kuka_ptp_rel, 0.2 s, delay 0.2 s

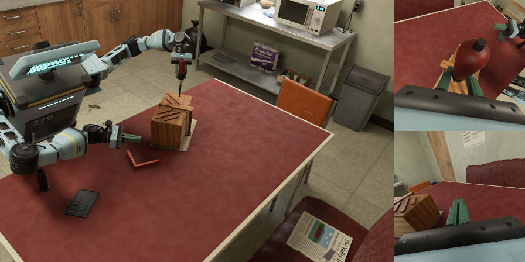R joints 114 7 -101 107 -9 -54 -84, 511 193 208, 68 73 -11, 73 -68 0, 2. L joints 96 109 -49 84 137 -87 -59, 365 606 335, 51 -49 -71, -69 -73 1, 33. Torso joints 357. Base. Camera 1482 -586 1174, -51 63 -59, 73 68 8

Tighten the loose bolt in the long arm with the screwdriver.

R: GRIP(0.3)
L: PTP_REL {A1 2.84, A2 4.66, A3 -4.55, A4 1.33, A5 1.73, A6 -1.30, A7 -3.52}
L: GRIP(22.6)
